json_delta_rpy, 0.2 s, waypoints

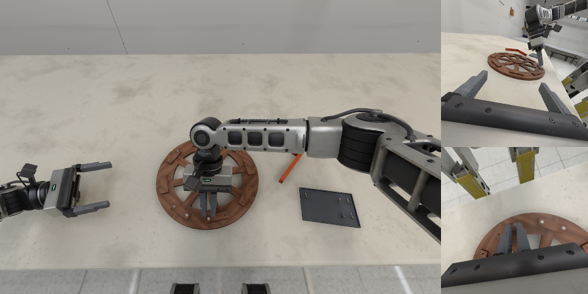R 289 30 45, -51 1 -86, 6 100 -2, 11. L 355 308 65, 27 -96 -11, -96 -27 0, 109. Base. Head 0 53. Camera 114 0 548, 60 0 -80, 0 -100 0

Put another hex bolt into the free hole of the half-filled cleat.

{"right": {"position": {"x": 1.5, "y": 0.0, "z": 11.1}, "rotation": {"roll": 0.0, "pitch": 0.0, "yaw": 0.1}}, "left": {"position": {"x": 0.5, "y": -0.7, "z": 0.2}}, "base": {"forward": -0.1, "left": 0.0, "turn_left": 0.0}, "head": {"pan": -1.0, "tilt": 0.0}}
